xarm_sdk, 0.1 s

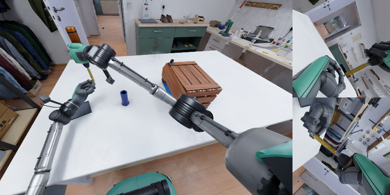R 683 136 1038, 99 1 -12, -2 99 -15, 0, tips 34 65 102, 20 39 66, 5 37 66, -10 34 62, -22 32 59. L 622 132 901, 26 -93 24, -96 -26 4, 0, tips 18 -40 106, 19 -52 108, 6 -45 63, -10 -43 56, -22 -42 51. Base. Head -14 37. Camera 162 -20 1244, 65 -19 -74, -23 -97 4
right.set_servo_cartesian([683.3, 135.9, 1038.0, -128.7, 78.7, -127.8])
right.set_gripper_position(0)
right.move_thumb(34.5, 64.5, 102.2)
right.move_index(20.3, 38.9, 66.2)
right.move_middle(5.4, 37.5, 66.3)
right.move_ring(-9.6, 33.9, 61.9)
right.move_little(-22.2, 32.0, 59.1)
left.set_servo_cartesian([622.2, 131.8, 901.0, 8.9, -75.9, 96.6])
left.set_gripper_position(0)
left.move_thumb(17.5, -39.9, 106.0)
left.move_index(19.1, -51.8, 107.8)
left.move_middle(6.3, -44.6, 63.2)
left.move_ring(-9.9, -43.1, 55.9)
left.move_little(-22.1, -42.0, 51.1)
base.move(0.0, 0.0, 0.0)
head.move(-13.7, 37.3)

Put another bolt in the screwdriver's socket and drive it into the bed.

right.set_servo_cartesian([682.9, 135.8, 1038.9, -130.1, 78.5, -129.2])
right.move_thumb(34.1, 64.9, 102.2)
right.move_index(20.9, 46.6, 56.6)
right.move_middle(4.9, 47.6, 59.0)
right.move_ring(-10.8, 43.7, 54.7)
right.move_little(-22.8, 41.1, 48.1)
left.set_servo_cartesian([622.1, 132.4, 902.9, 8.3, -75.2, 97.2])
left.move_thumb(17.6, -44.0, 104.2)
left.move_index(19.9, -46.8, 104.0)
left.move_middle(6.3, -44.6, 63.1)
left.move_ring(-9.9, -43.2, 55.5)
left.move_little(-21.8, -42.1, 51.2)
base.move(0.0, 0.1, 0.0)
